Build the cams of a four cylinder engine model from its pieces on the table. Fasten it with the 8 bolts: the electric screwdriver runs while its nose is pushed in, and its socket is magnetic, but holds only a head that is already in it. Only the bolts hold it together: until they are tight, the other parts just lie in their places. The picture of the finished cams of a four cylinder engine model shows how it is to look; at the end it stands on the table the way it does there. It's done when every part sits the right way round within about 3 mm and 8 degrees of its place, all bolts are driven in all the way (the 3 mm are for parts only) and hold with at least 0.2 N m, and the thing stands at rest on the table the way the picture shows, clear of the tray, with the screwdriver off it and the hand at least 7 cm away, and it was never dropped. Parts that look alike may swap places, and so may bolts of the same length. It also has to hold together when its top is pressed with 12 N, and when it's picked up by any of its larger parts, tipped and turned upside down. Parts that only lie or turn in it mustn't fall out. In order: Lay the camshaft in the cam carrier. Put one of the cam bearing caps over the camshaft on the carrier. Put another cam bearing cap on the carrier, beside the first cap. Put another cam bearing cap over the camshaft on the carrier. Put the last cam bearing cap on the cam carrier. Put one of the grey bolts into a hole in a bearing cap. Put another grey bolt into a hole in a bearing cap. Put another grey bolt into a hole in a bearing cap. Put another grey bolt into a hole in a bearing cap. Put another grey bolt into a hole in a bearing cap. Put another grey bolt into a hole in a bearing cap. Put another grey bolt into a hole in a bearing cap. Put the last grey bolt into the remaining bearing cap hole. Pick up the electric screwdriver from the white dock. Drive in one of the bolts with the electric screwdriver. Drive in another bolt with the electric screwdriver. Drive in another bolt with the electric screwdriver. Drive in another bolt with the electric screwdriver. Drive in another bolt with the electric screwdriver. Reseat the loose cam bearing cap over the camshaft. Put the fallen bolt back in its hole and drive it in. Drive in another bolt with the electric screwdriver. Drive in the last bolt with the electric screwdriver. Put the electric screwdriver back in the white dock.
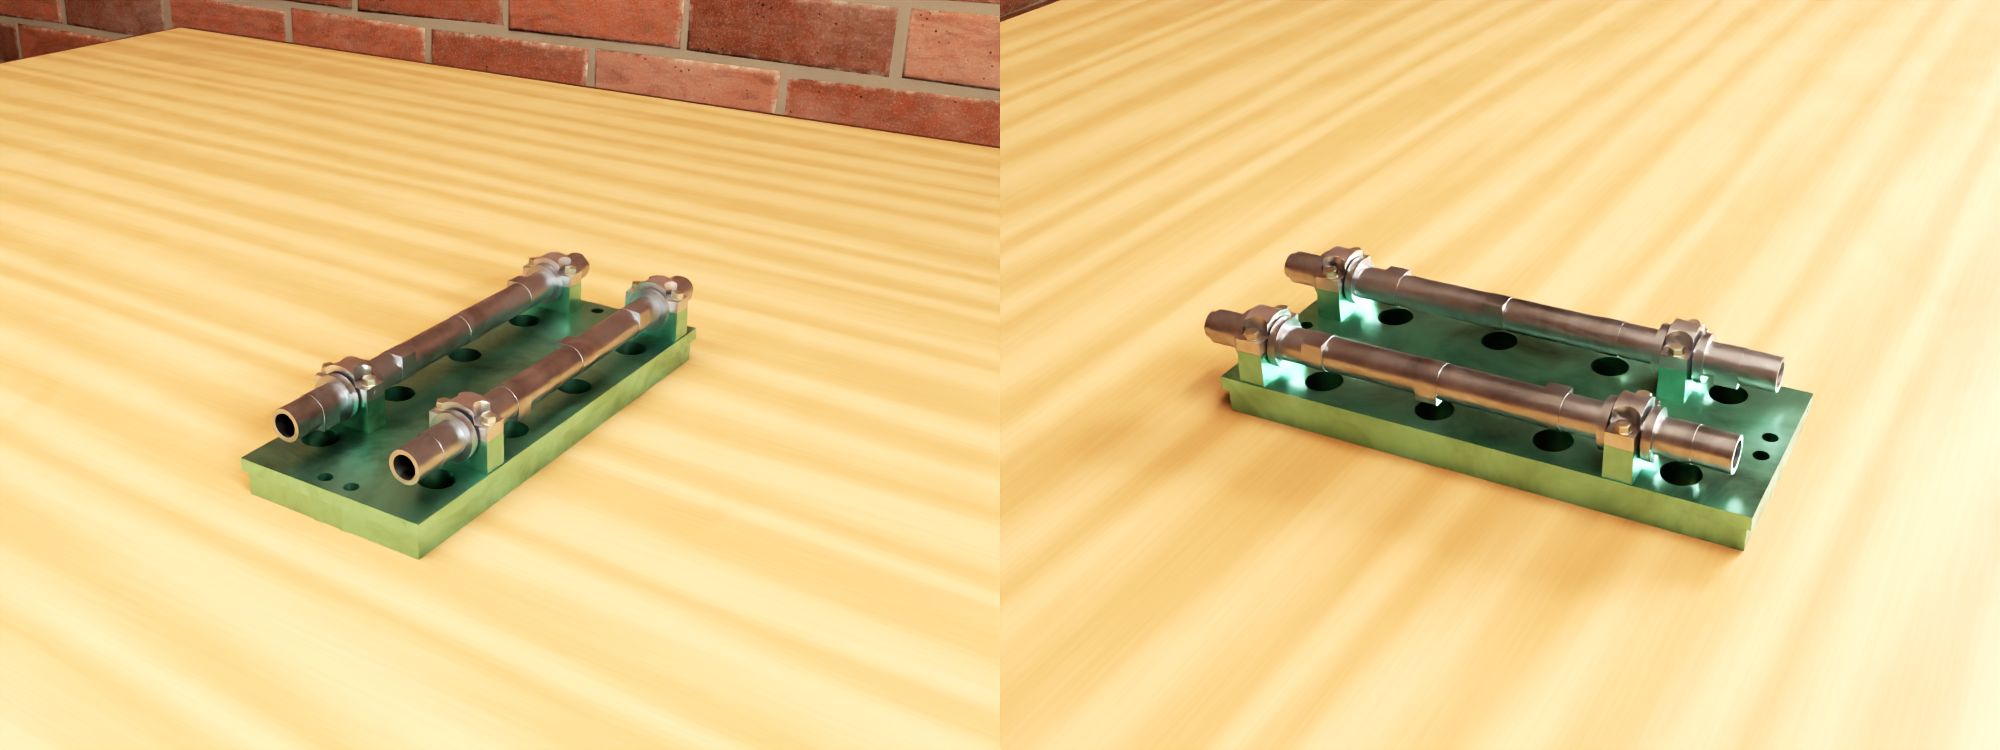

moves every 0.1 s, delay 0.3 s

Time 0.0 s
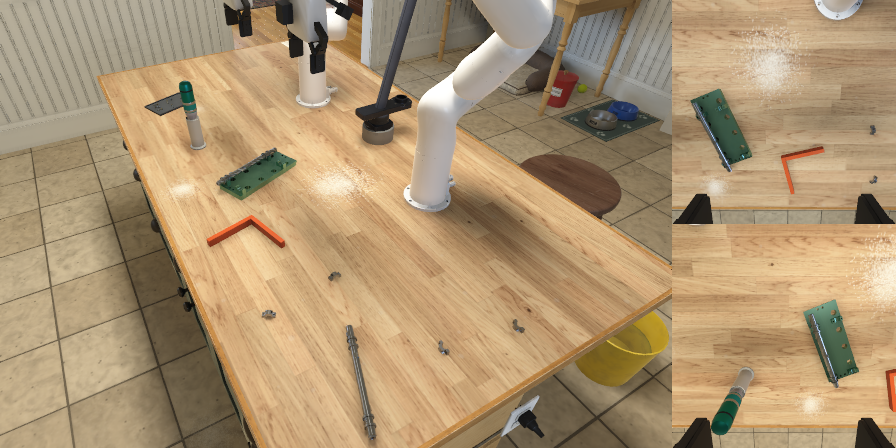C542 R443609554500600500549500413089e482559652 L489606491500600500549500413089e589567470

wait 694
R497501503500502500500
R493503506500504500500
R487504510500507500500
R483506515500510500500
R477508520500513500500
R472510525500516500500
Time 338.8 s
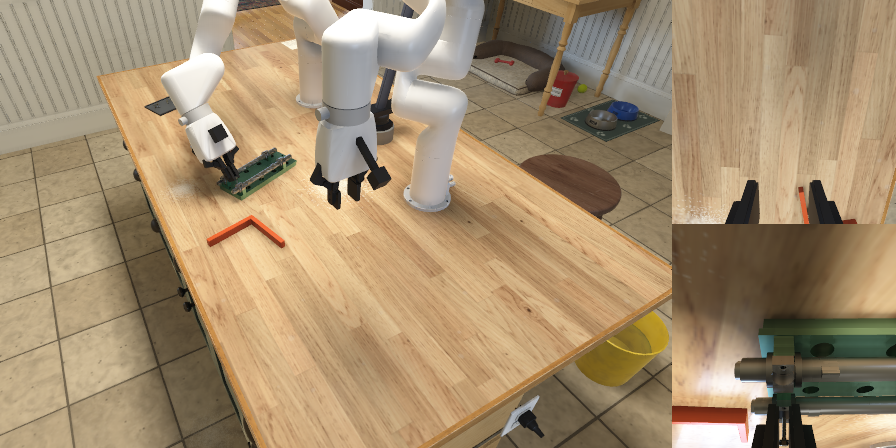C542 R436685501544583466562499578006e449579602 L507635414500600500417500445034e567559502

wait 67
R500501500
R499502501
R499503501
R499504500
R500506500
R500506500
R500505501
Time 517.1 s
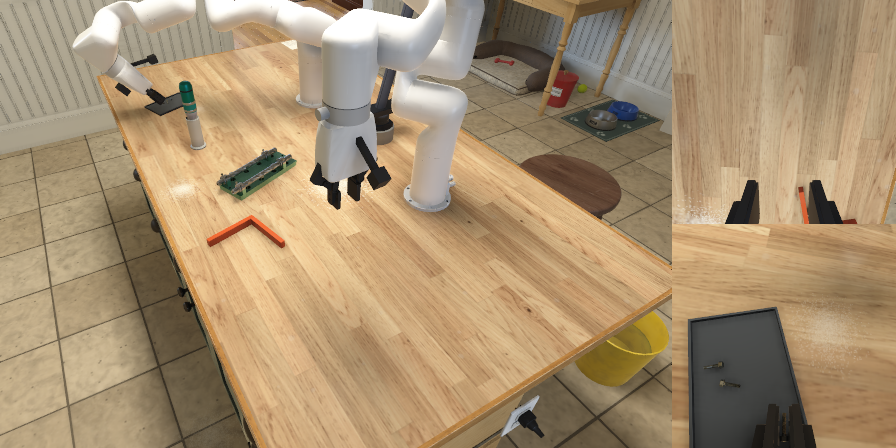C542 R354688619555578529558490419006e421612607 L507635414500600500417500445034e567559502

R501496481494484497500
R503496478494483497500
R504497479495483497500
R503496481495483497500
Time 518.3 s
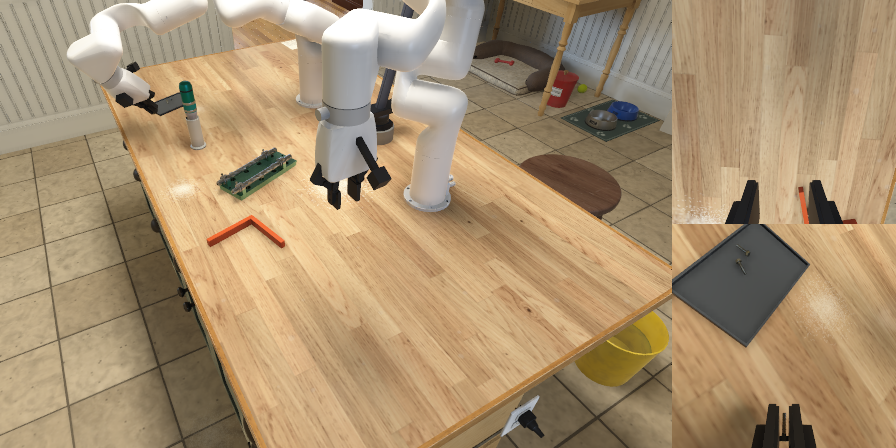C542 R357683593538581544592464488006e431606596 L507635414500600500417500445034e567559502

R506497480497483496500
R507498479497483496500
R509498478497483495500
R509498480498483494500
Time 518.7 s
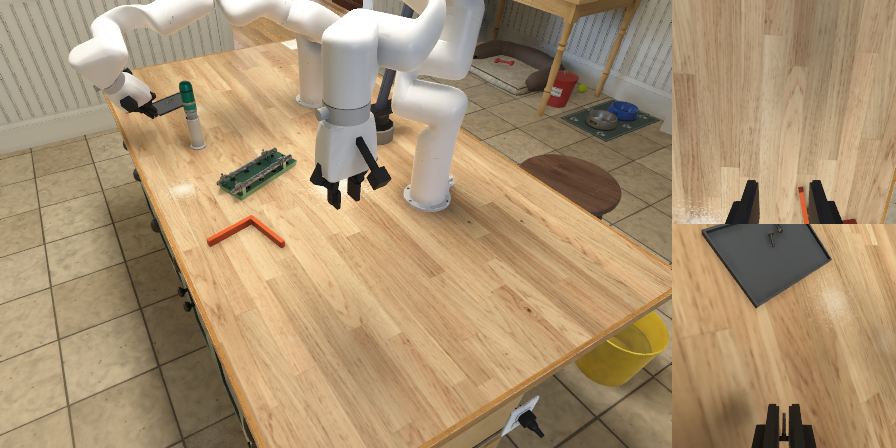C542 R360682583530582549588456518006e435605593 L507635414500600500417500445034e567559502

R509497479497483495500
R510497479497483495500
R509498480498483495500
R511499478498483494500
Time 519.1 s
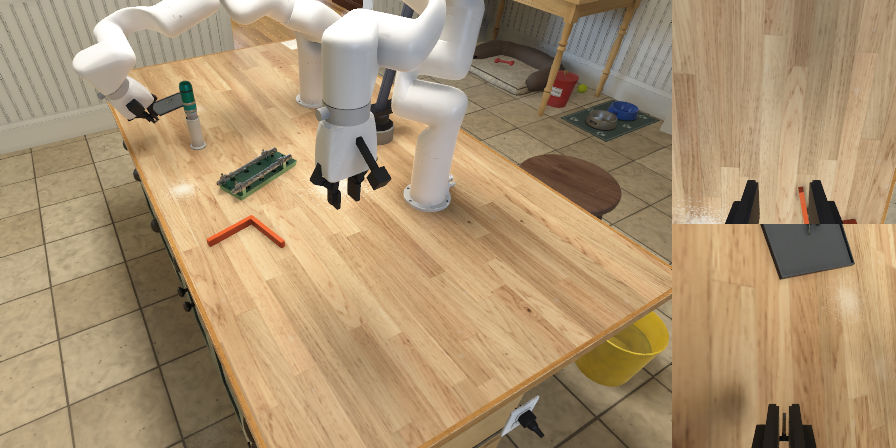C542 R364681573523582552576451542006e438603590 L507635414500600500417500445034e567559502

R510498479498483494500
R509497479499483495500
R511498479499483495500
R513499479499482494500
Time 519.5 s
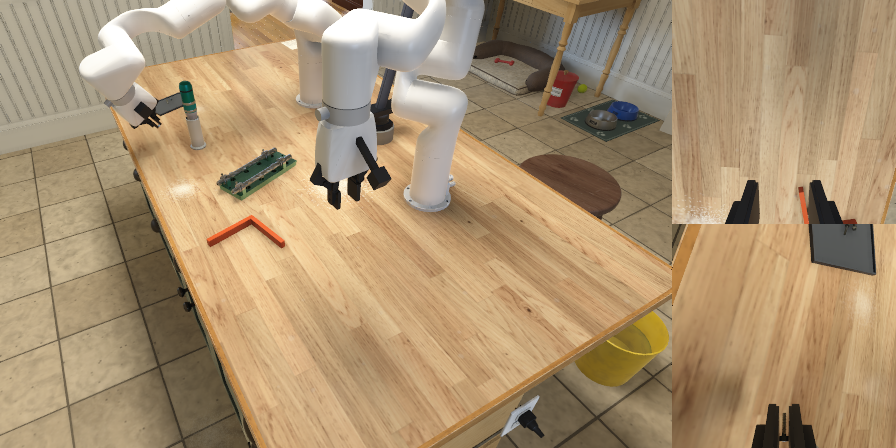C542 R368680564517582554558447562006e442601587 L507635414500600500417500445034e567559502

R513498480499482494500
R513499480499483494500
R513498480500483494500
R512498481500483495500
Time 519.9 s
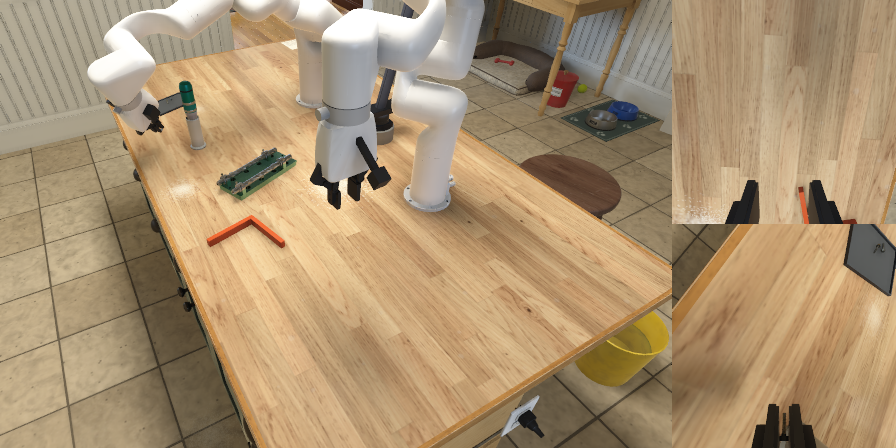C542 R373679555509582556535445576006e446600585 L507635414500600500417500445034e567559502

R514499480500483494500
R513498481501483494500
R514499482501483494500
R515499481501483494500
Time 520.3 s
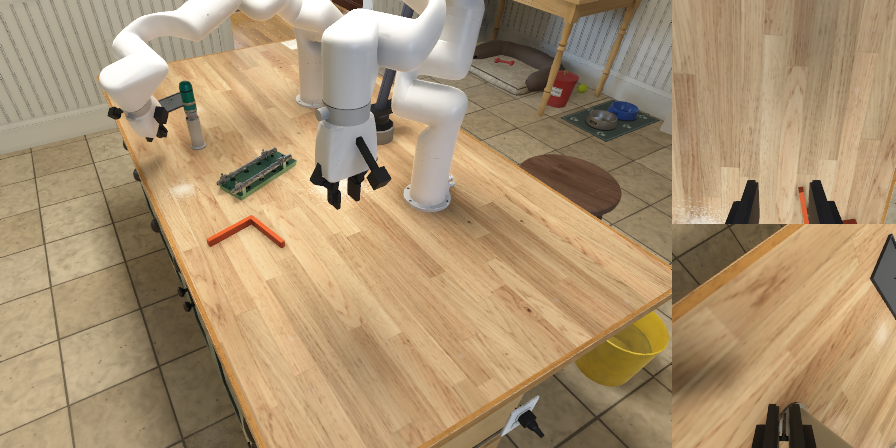C542 R378679546501582557509443582006e450600583 L507635414500600500417500445034e567559502

R514499483501483495500
R515499481501483494500
R515499481501483494500
R515499484502483495500
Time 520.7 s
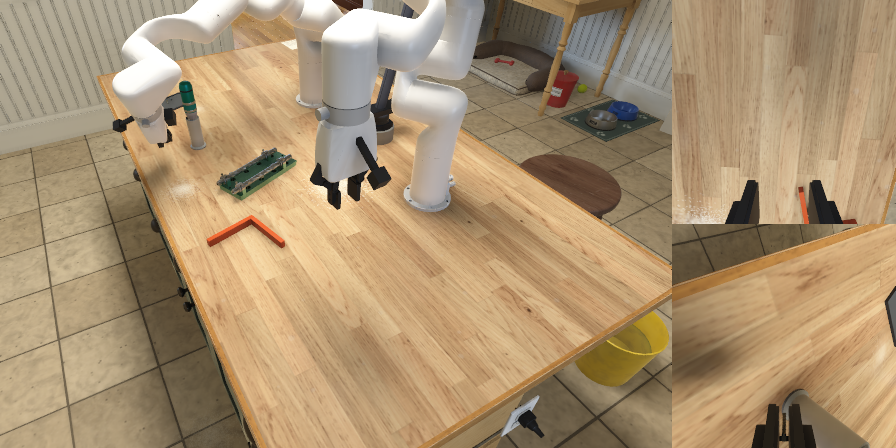C542 R384678538494582557483442580006e453599581 L507635414500600500417500445034e567559502

R516499483502482495500
R516499483502483494500
R516500485503483494500
R517499484503483494500
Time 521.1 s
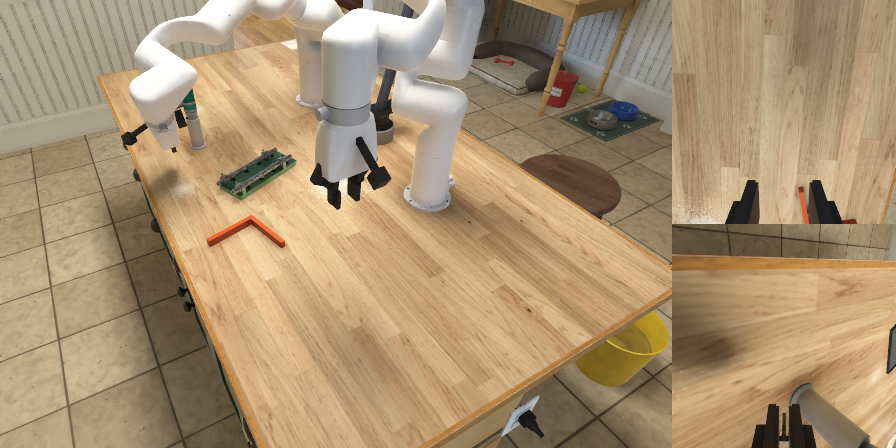C542 R391677530486581556457444571006e457599579 L507635414500600500417500445034e567559502

R518499484503483495500
R516499486503483495500
R517500485503483495500
R516499485504483495500
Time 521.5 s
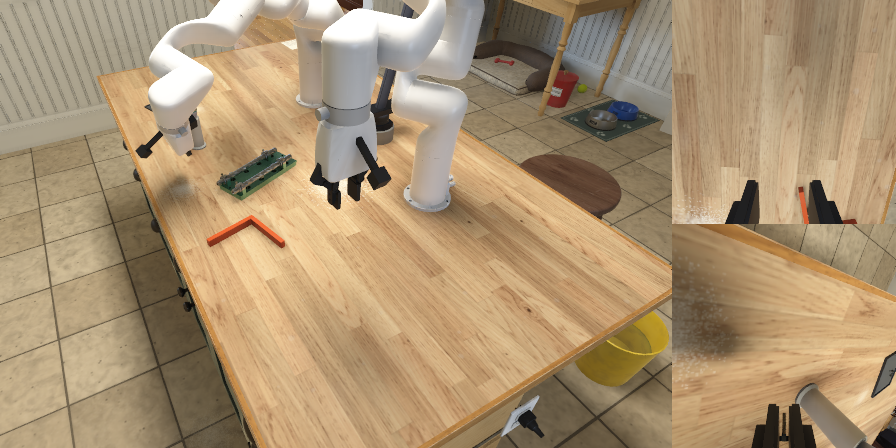C542 R398677523479581555436446554006e461598578 L507635414500600500417500445034e567559502

R516500486504483495500
R517500486504484495500
R517499487505483495500
R518500487505483495500
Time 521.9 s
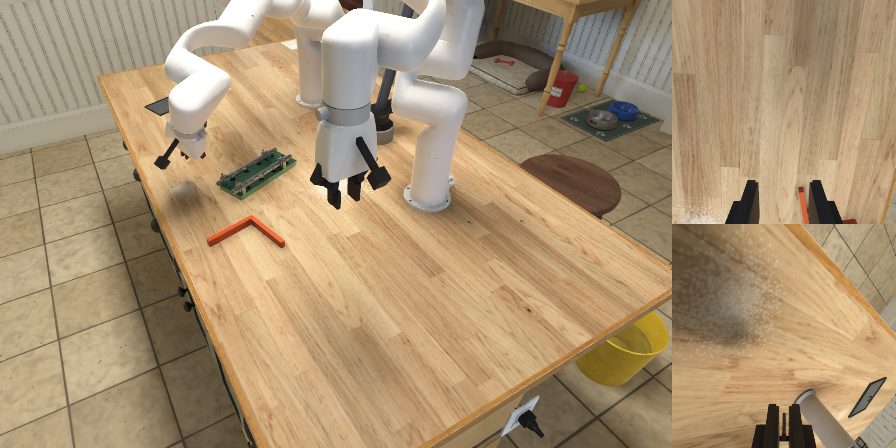C542 R405677516471580553420450532006e464598577 L507635414500600500417500445034e567559502

R518500487505483495500
R516500488505483495500
R517500488505483496500
R518500489505483496500
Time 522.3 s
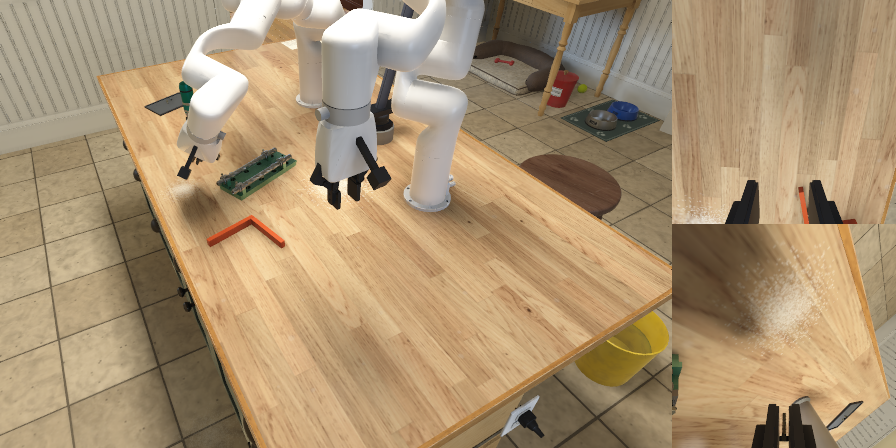C542 R413677510464579550411455507006e468598576 L507635414500600500417500445034e567559502

R518500489505484496500
R516501490506484496500
R518502490506483496500
R516501491506483496500
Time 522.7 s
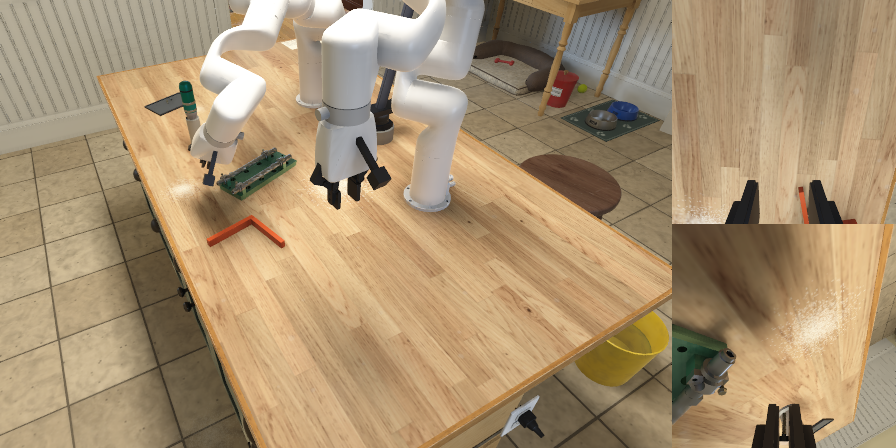C542 R420677505457578546410462480006e472597575 L507635414500600500417500445034e567559502

R517499490507483496500
R518500491507484497500
R517502493507484497500
R516501494507483497500
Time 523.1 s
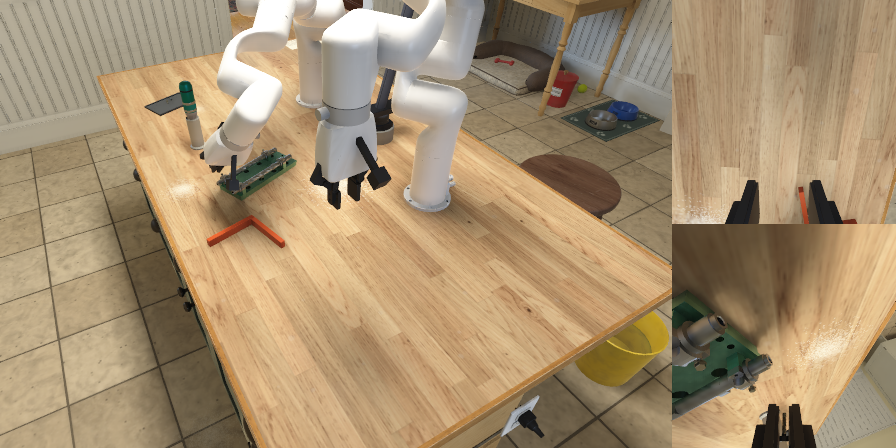C542 R427677501451577541416471454006e475597575 L507635414500600500417500445034e567559502

R516501494507483497500
R517501494507484497500
R516502496507484498500
R516502496507484498500e510496502
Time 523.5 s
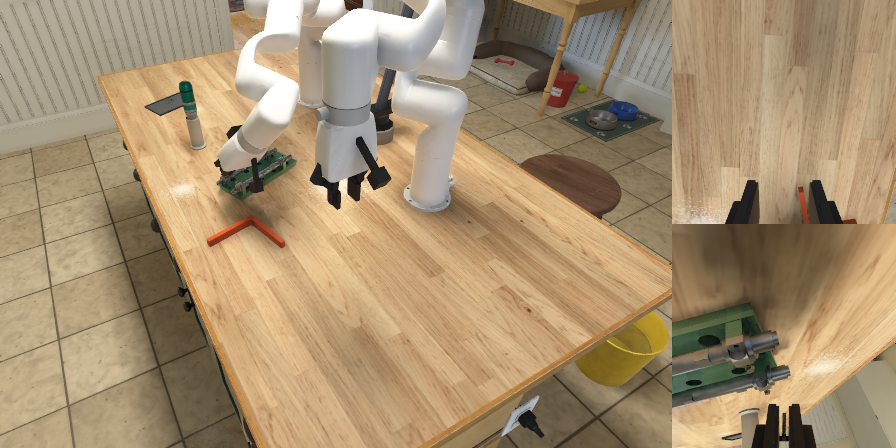C542 R435678497445575536429481432006e478596575 L507635414500600500417500445034e567559502

R515504496507485498500
R510503498505490499500
R503501499
hold
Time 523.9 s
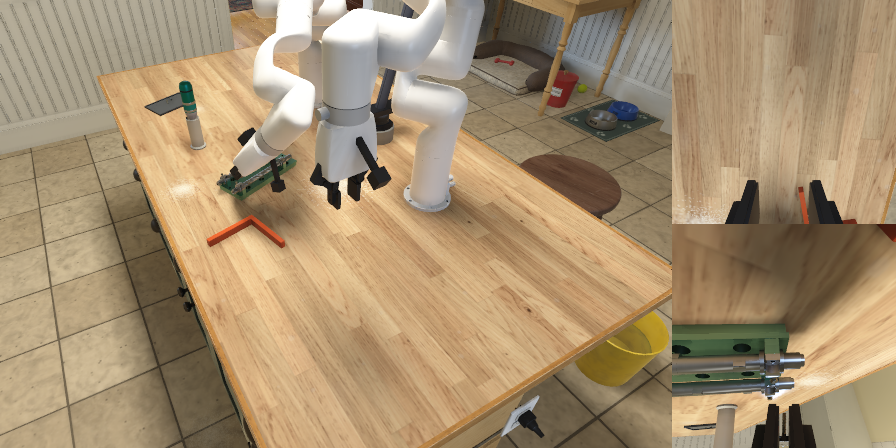C542 R442679495440574530448492415006e481594576 L507635414500600500417500445034e567559502

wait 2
R500500500
hold
R501500500501499500500
R503504499502496499500
R507509498503494499500
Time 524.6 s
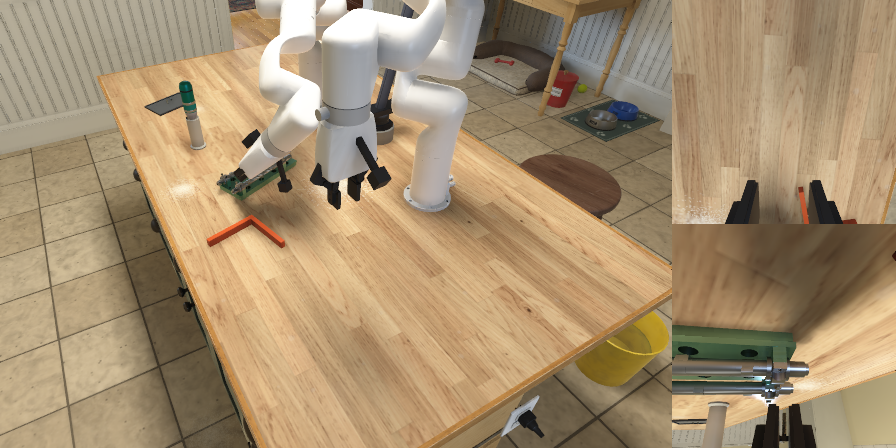C542 R444679495438573529453495412006e483594576 L507635414500600500417500445034e567559502

R506511499503494500500
R505511499503496500500
R501508499501498500500
R500506499
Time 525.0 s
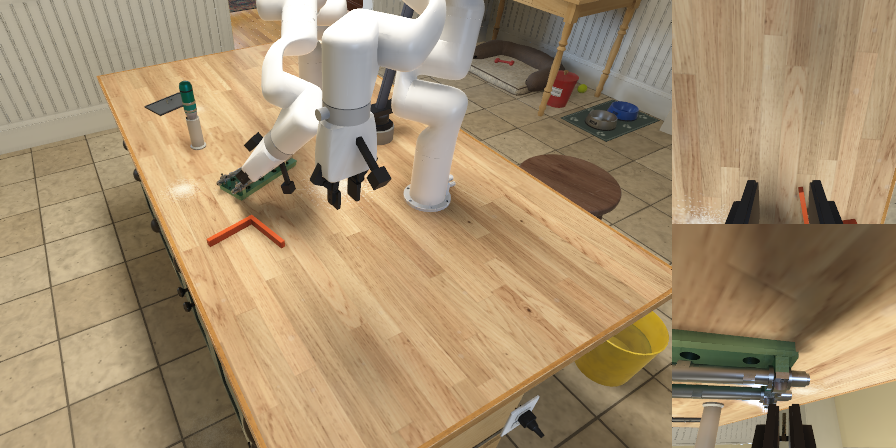C542 R446682494437573527459499409006e483595576 L507635414500600500417500445034e567559502

R500503500
hold
R500500500
hold
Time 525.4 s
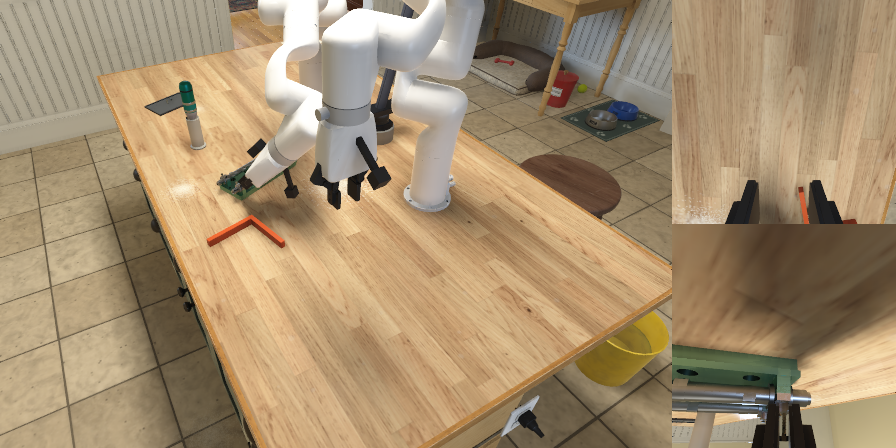C542 R446685494437573527461500408006e484596575 L507635414500600500417500445034e567559502

hold
hold
hold
hold
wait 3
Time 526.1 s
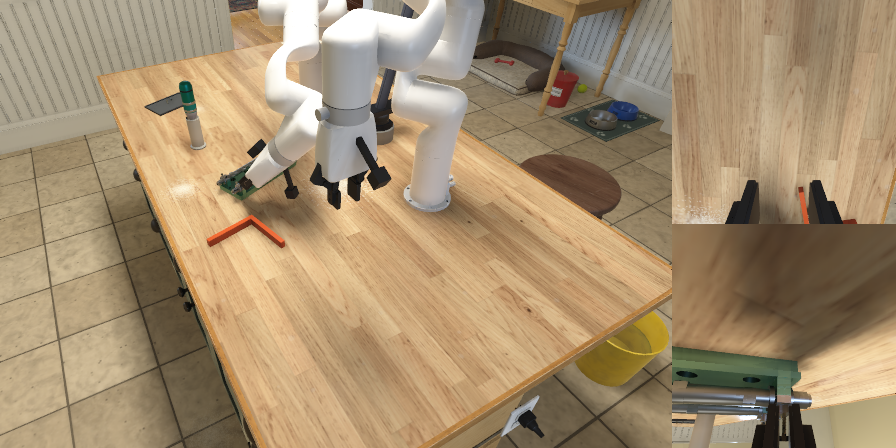C542 R446685494437573527461500408006e484596575 L507635414500600500417500445034e567559502

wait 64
R501501500
R501502500
R502503500
R501504500
R500505500
R499506500
R499505500
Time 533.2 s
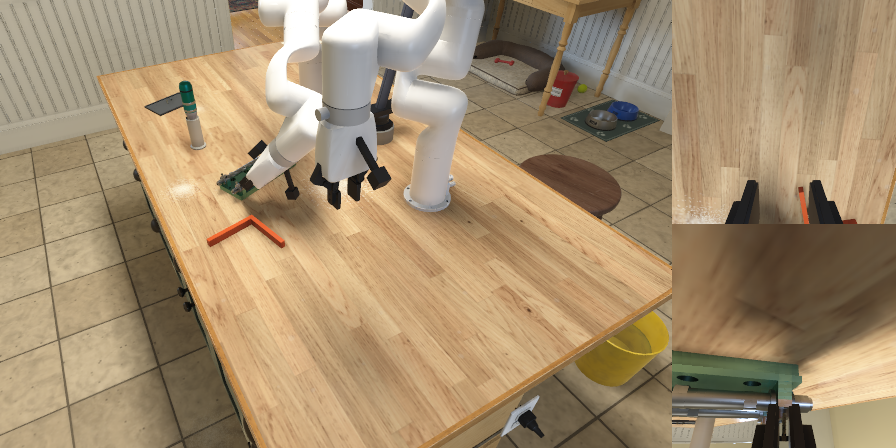C542 R447686494437573527461500408006e484597574 L507635414500600500417500445034e567559502

hold
R500501500
R501502500
R501502500
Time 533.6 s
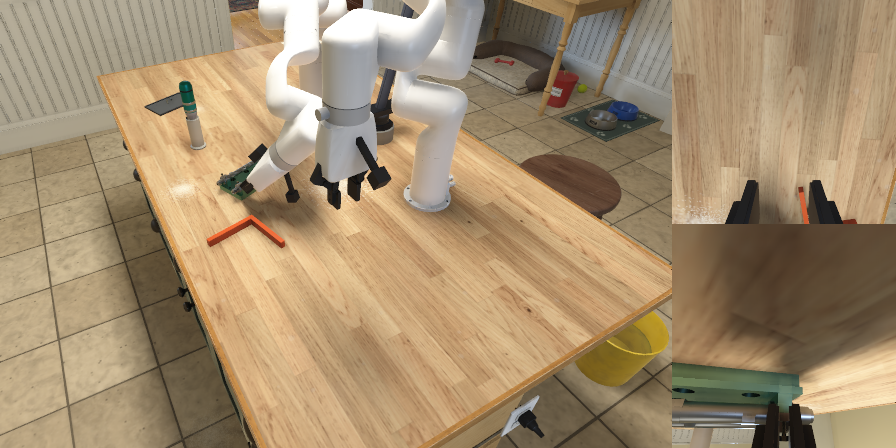C542 R447688494437573527461500408006e484598574 L507635414500600500417500445034e567559502

R501502500
R501501500
R501502501
R501503501
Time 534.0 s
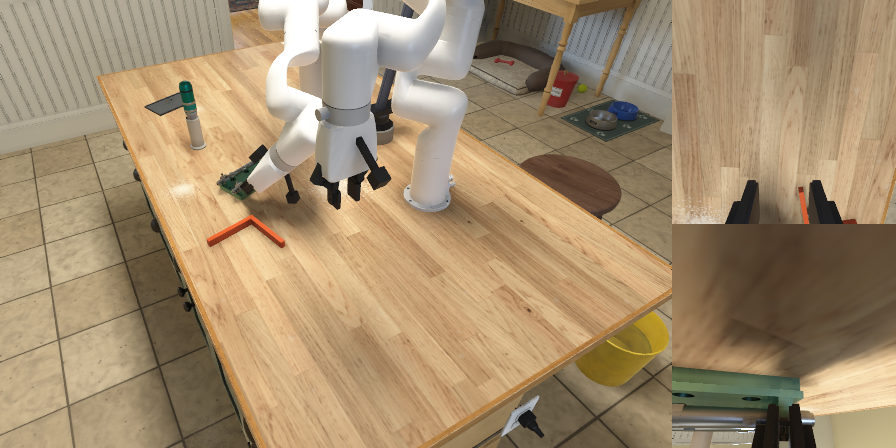C542 R447689494437573527461500408006e484598574 L507635414500600500417500445034e567559502

hold
R500502501
hold
R500503500
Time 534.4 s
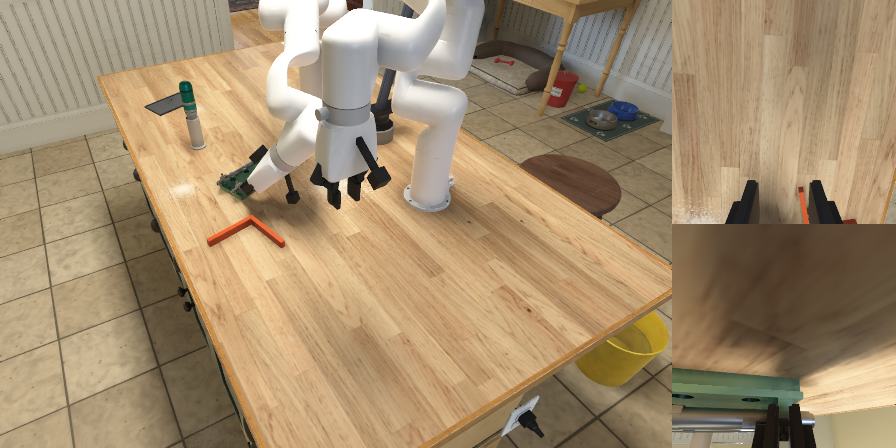C542 R447689494436572526461499408006e484598574 L507635414500600500417500445034e567559502

hold
hold
hold
hold
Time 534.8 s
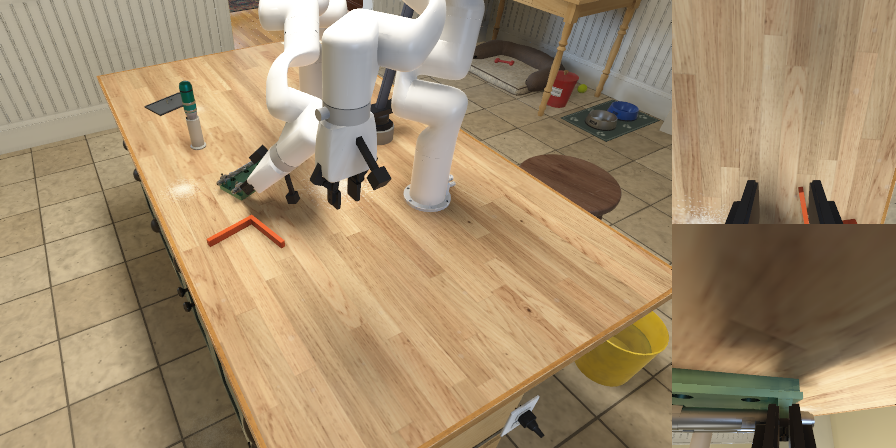C542 R447689494436572527461500408006e484598574 L507635414500600500417500445034e567559502

hold
hold
hold
hold
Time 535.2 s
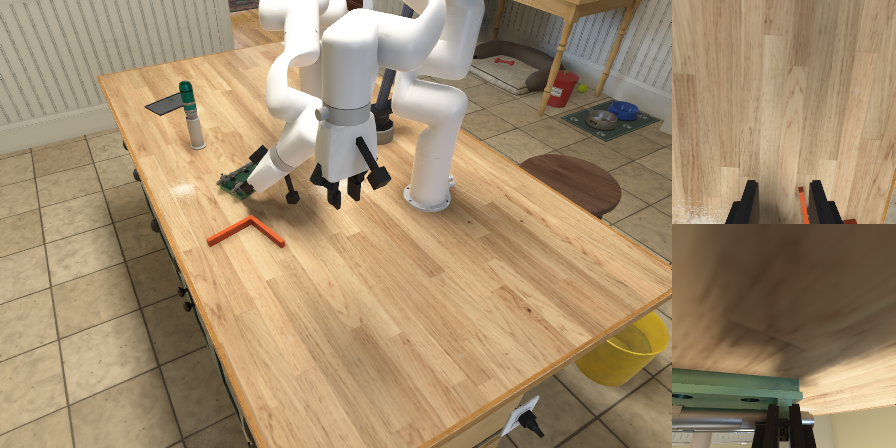C542 R447689494436572527461500408006e484598574 L507635414500600500417500445034e567559502

hold
hold
hold
hold
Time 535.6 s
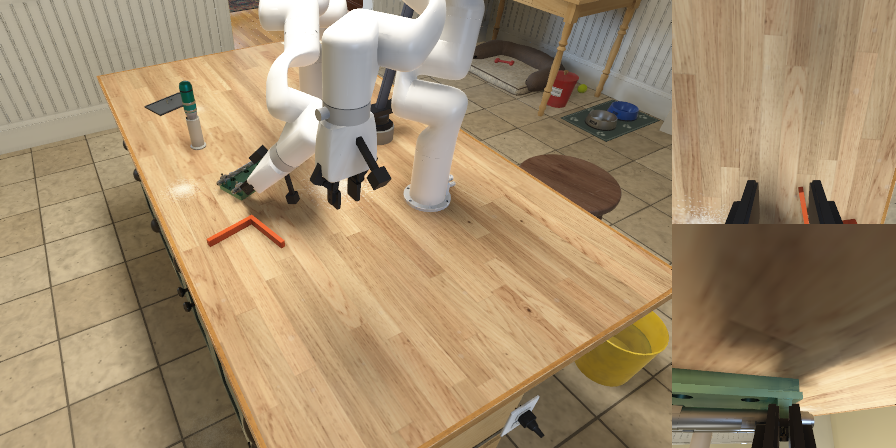C542 R447689494436572527461500408006e484598574 L507635414500600500417500445034e567559502

R500501500
R500500500500500499509
R500499499
R500498500
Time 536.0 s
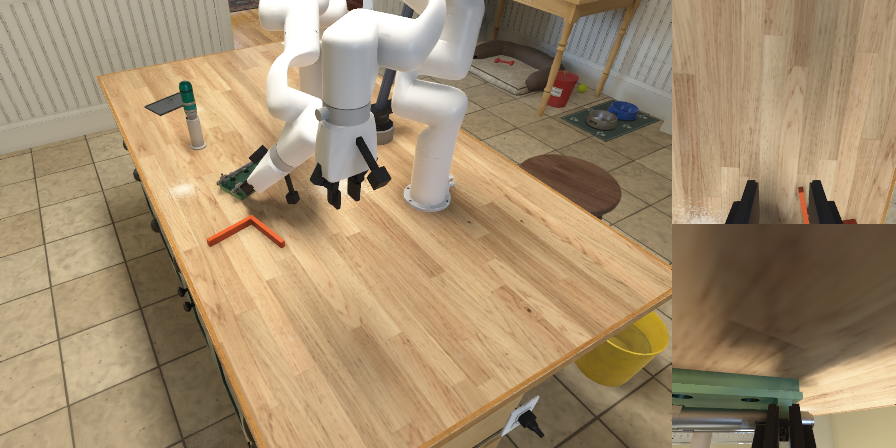C542 R447689494436572527461500408006e484598574 L507635414500600500417500445034e567559502

hold
hold
hold
hold
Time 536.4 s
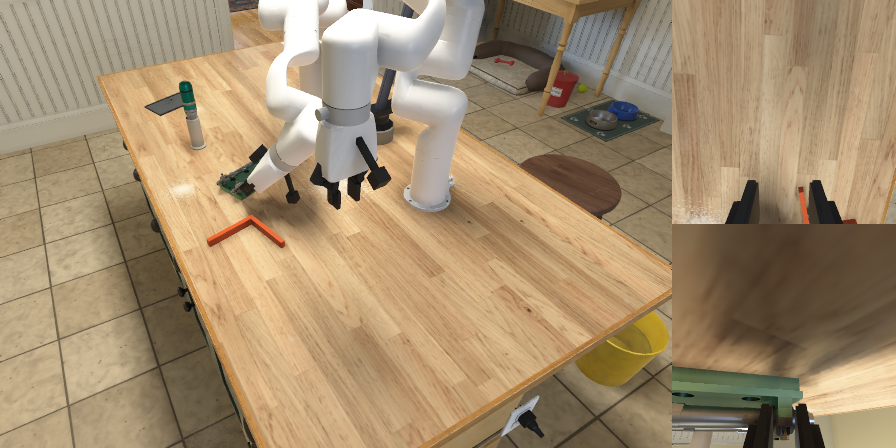C542 R447689494437573527461500408015e484598574 L507635414500600500417500445034e567559502

hold
hold
hold
hold
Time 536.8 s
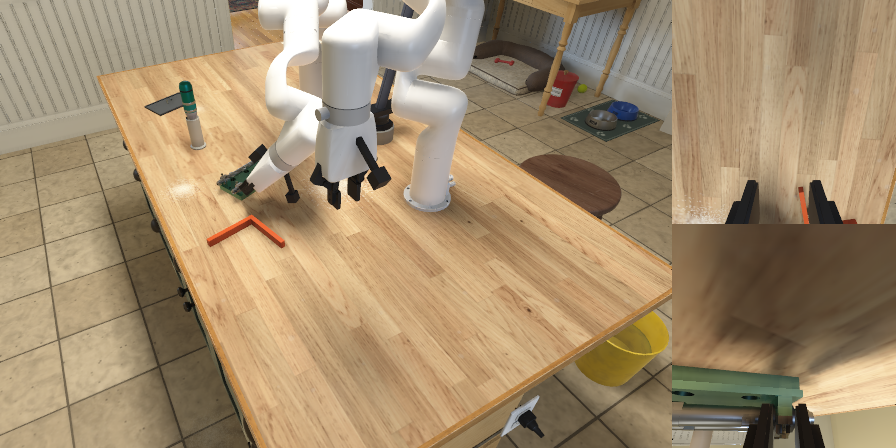C542 R447689494437573527461500408015e483598574 L507635414500600500417500445034e567559502

hold
hold
hold
hold
